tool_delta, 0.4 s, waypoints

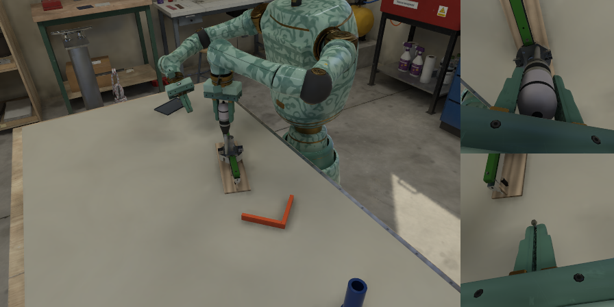R -201 673 1291, 38 69 -62, -91 17 -38, 2. L -47 562 1014, 0 100 1, -94 0 34, 36. Base. Camera 779, -3 57 82, 100 5 0

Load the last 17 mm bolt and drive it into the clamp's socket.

R557498538494530481499 L500499505500500500465 B500500500
